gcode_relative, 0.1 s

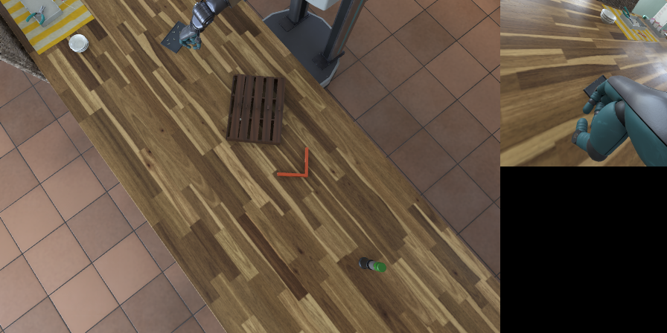R 631 -64 61, 0 22 -98, 61 -77 -18, 0, tips 18 35 104, 19 60 104, 6 37 87, -9 32 78, -18 32 70. Base. Camera 926 781 1434, -11 -17 -98, -79 61 -2

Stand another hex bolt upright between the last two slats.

G91 G1 X-1.9 Y-20.8 Z-3.8 A0.2 B-0.3 C-0.5 S0.0
